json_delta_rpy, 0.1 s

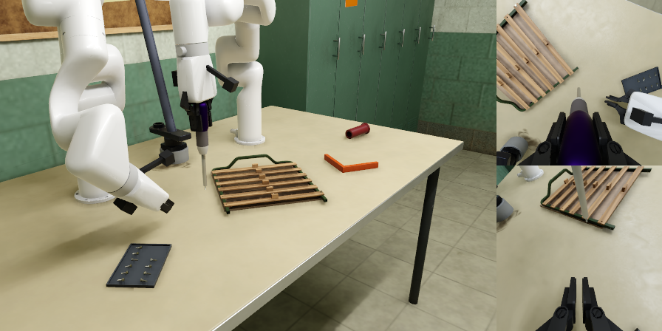R 376 -319 73, -17 71 -69, 98 2 -22, 8. L 386 -192 255, 7 1 -100, 30 -95 1, 36. Camera 1127 -812 512, -64 68 -37, 73 68 -2

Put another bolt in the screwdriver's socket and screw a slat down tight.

{"right": {"position": {"x": 2.8, "y": -10.6, "z": -0.6}, "rotation": {"roll": -7.0, "pitch": 2.4, "yaw": -3.7}, "grip": 0.10}, "left": {"position": {"x": 7.4, "y": 11.6, "z": -7.6}, "rotation": {"roll": -0.1, "pitch": -0.2, "yaw": -1.8}, "grip": 0.00}}
